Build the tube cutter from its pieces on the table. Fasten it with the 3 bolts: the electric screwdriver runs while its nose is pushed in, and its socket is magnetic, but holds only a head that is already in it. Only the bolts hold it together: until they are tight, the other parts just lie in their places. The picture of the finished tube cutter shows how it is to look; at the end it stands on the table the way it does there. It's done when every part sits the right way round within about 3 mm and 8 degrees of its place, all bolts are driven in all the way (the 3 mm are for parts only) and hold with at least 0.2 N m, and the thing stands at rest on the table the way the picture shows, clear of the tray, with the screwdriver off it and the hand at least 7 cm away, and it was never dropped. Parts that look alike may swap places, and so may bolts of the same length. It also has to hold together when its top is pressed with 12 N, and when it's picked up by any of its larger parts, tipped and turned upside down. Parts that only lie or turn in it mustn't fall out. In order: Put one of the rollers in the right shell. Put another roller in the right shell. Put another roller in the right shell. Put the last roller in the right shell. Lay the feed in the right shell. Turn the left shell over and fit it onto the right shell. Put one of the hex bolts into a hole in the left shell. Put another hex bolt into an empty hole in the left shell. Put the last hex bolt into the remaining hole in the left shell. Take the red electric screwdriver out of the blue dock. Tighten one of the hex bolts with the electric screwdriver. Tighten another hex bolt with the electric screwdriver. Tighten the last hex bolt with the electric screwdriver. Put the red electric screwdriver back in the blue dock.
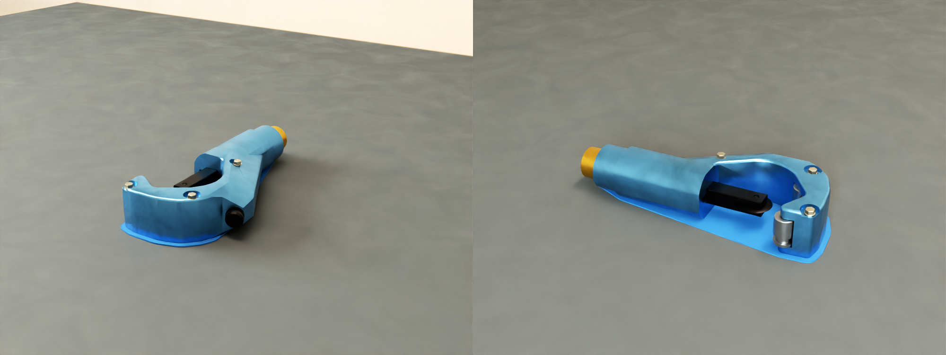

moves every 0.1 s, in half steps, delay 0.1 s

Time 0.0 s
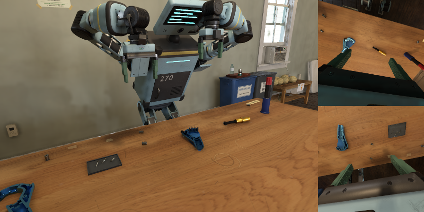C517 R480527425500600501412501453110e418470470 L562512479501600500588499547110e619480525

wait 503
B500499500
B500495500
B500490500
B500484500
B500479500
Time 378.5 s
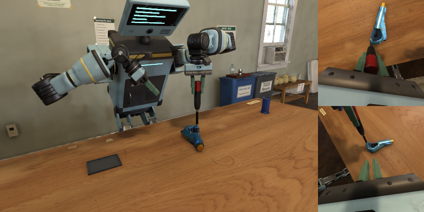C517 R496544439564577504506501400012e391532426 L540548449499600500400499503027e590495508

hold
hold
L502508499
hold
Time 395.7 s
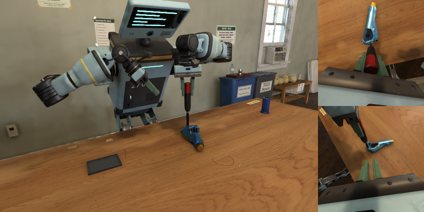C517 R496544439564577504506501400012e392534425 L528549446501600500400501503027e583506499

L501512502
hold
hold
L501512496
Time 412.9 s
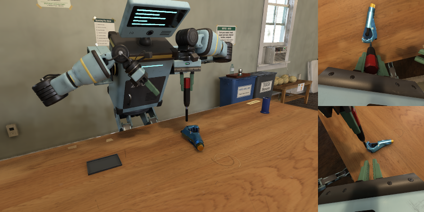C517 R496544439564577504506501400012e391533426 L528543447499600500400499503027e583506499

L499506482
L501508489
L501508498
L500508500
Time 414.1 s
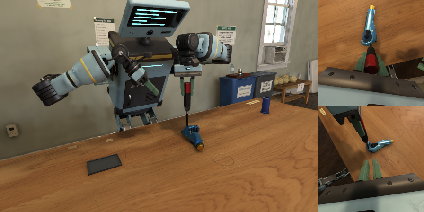C517 R496544439564577504506501400012e391533426 L528548445499600500400499503027e582509498

hold
hold
L500504500
L500506500
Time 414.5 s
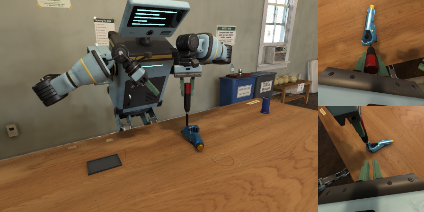C517 R496544439564577504506501400012e391533426 L528549445499600500400499503027e582509498

hold
L502506499
L502506499
hold
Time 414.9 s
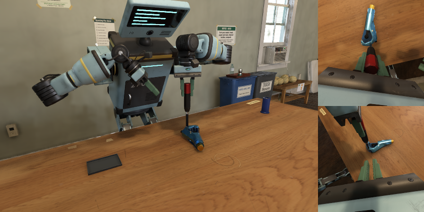C517 R496544439564577504506501400012e391533426 L528549445499600500400499503027e582509498

L500508500
hold
hold
hold
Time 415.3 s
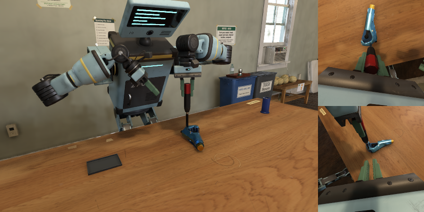C517 R496544439564577504506501400012e391533426 L528549445499600500400499503027e582509498

hold
hold
hold
hold
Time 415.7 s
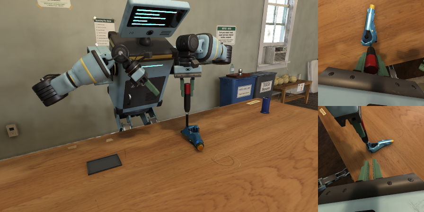C517 R496544439564577504506501400012e391533426 L528549445499600500400499503027e582509498

L502508499
hold
hold
hold
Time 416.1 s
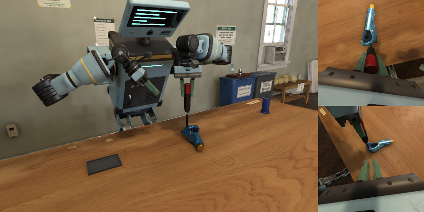C517 R496544439564577504506501400012e391533426 L528549445499600500400499503027e582509498

hold
hold
hold
hold
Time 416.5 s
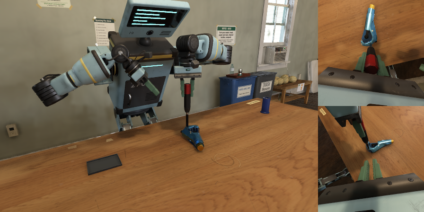C517 R496544439564577504506501400012e391533426 L528550445499600500400499503027e582510498

L500506500
L500508500
hold
L502508499
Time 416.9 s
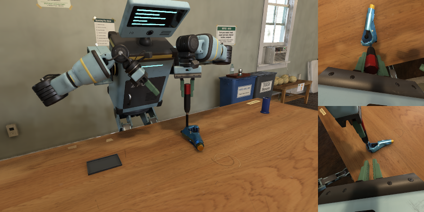C517 R496544439564577504506501400012e391533426 L528550445499600500400499503027e582510498

L502508499
L500510500
hold
hold
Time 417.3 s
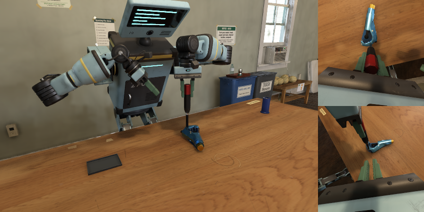C517 R496544439564577504506501400012e391533426 L528550445499600499400499503027e582510498

L502508499
hold
L502510499
hold
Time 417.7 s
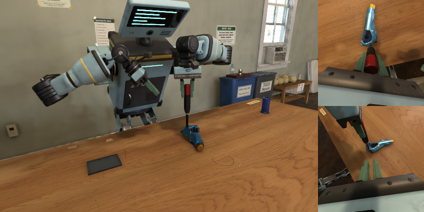C517 R496544439564577504506501400012e391533426 L528550445499600499400499503027e582510498

hold
hold
L500510500
hold
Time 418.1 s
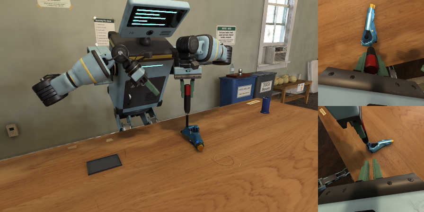C517 R496544439564577504506501400012e391533426 L528551445499600500400499503027e582510498

hold
hold
hold
L502510499
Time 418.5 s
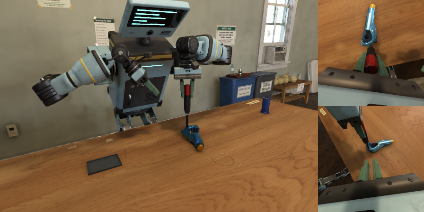C517 R496544439564577504506501400012e391533426 L528551445499600499400499503028e582510498

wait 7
L500512500
hold
hold
hold
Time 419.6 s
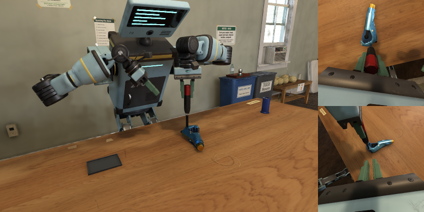C517 R496544439564577504506501400012e391533426 L528551445499600499400500503028e582510498

hold
Le492566492
L502510499
L503508497e499520498
L504502499e505488503
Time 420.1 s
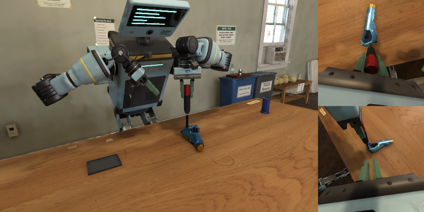C517 R496544439564577504506501400012e391532426 L528551445499600500400499503028e581517497

L502490499
L501482496e501470502
L501478487e496460499
L502470477e489452497
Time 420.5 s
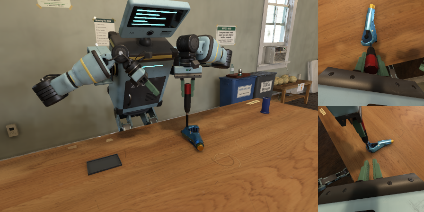C517 R496544439563577504506501400012e391533426 L528549444499600500400499503028e581514497

Re500500500 L503478464e481456493
L504486453e475462486
L503492449
L504486453
